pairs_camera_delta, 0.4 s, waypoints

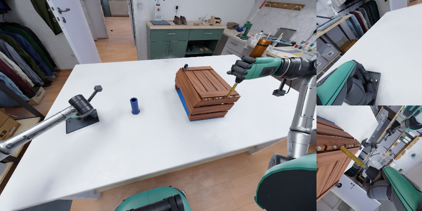R 298 -166 438, -49 -56 67, -86 44 -26, 0, tips 34 65 102, 20 39 66, 6 38 66, -9 34 62, -22 32 59. L -367 56 587, 4 51 86, 93 29 -22, 1, tips 18 -35 106, 18 -59 108, 7 -44 74, -10 -40 66, -21 -39 60. Base. Head -14 37. Camera 1244, 4 -68 -74

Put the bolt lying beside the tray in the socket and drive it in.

R: position x=+0 y=+2 z=+4 rotation rx=+0.3 ry=-0.2 rz=+0.1 thumb thumb_x=+0 thumb_y=+0 thumb_z=+0 index index_x=+1 index_y=+8 index_z=-10 middle middle_x=+0 middle_y=+10 middle_z=-6 ring ring_x=-1 ring_y=+10 ring_z=-7 little little_x=+0 little_y=+7 little_z=-10 | L: position x=+0 y=+0 z=+1 grip=+1 thumb thumb_x=+0 thumb_y=+1 thumb_z=+1 index index_x=-1 index_y=+0 index_z=+0 middle middle_x=+0 middle_y=+1 middle_z=+0 little little_x=+0 little_y=+0 little_z=+0 | base forward=+0 left=+0 turn_left=+0.0
